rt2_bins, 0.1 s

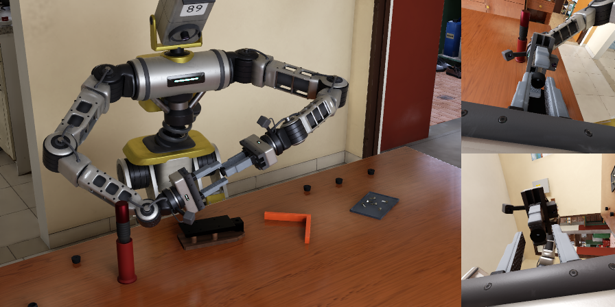R 460 -47 203, 0 94 35, 0 35 -94, 42. L 460 -26 211, 0 -94 -35, -100 0 0, 21. Base. Camera 1903 -668 916, -84 38 -39, 41 91 0

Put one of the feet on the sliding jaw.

0 127 122 126 128 128 128 157 128 128 128 128 128 128 216 128 128 128
